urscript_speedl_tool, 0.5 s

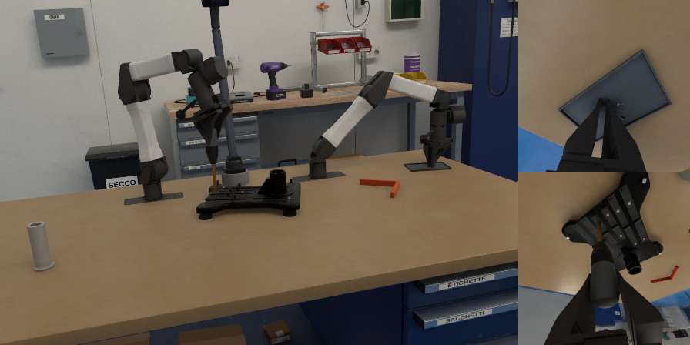R -163 273 1449, 34 92 -19, 48 0 88, 37. L 613 476 1743, 0 100 0, -67 0 74, 10. Camera 1251, -2 26 97, 100 6 0

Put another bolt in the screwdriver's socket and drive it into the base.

speedl(in_tool([-0.006, 0.000, -0.008, 0.00, -0.02, 0.00]), a=5) # right
rq_move(162) # right
speedl(in_tool([0.000, -0.001, 0.000, 0.01, 0.00, 0.00]), a=5) # left
rq_move(255) # left
